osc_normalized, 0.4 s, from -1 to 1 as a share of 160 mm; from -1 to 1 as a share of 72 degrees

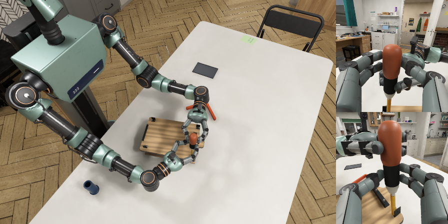R 667 5 201, 31 95 -1, 95 -31 2, 23, tips 0 -21 145, 12 19 146, -12 19 146. L 666 15 250, 29 -96 2, -96 -29 1, 27, tips 0 22 145, 12 -22 146, -12 -22 146. Base. Camera 828 -384 1088, -32 46 -83, 86 51 -5

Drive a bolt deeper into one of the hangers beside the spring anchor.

[0.001, 0.001, 0.019, 0.000, 0.000, 0.000, 0.87, 0.000, 0.000, 0.000, 0.000, 0.000, 0.000, 0.000, 0.000, 0.000, 0.005, -0.001, 0.019, 0.000, 0.000, 0.000, 0.80, 0.000, 0.000, 0.000, 0.000, 0.000, 0.000, 0.000, 0.000, 0.000, 0.000, 0.000, 0.000]
